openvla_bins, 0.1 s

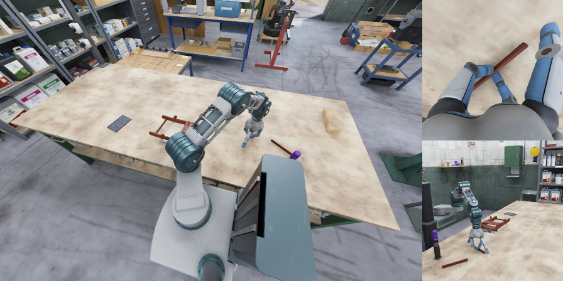R 267 -35 953, -1 59 81, 83 46 -32, 1, tips 0 -10 158, 114 0 146, 0 10 158, -112 0 147. Base. Head -75 54. Camera 778, 0 -59 -81

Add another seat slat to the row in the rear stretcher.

128 125 124 128 128 128 0 128 128 128 128 128 128 128 128 128 128 128 128 128 128 128 128 128
